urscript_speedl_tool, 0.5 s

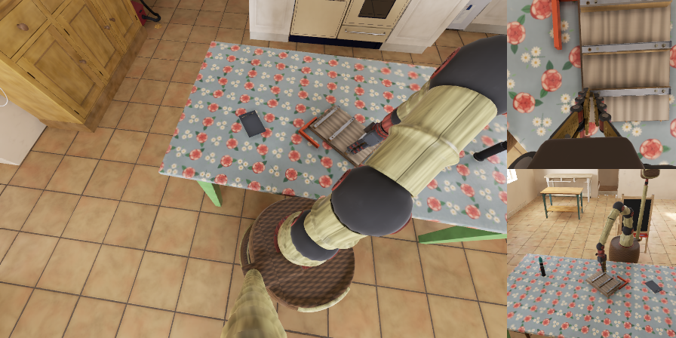R 466 799 459, -14 98 13, 74 2 67, 6. Base. Camera 1623, 0 91 41, 100 0 0

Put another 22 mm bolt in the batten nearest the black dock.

speedl(in_tool([-0.001, -0.002, 0.011, 0.00, 0.00, 0.00]), a=5)
rq_move(255)
set_base([0.000, 0.000, 0.000])
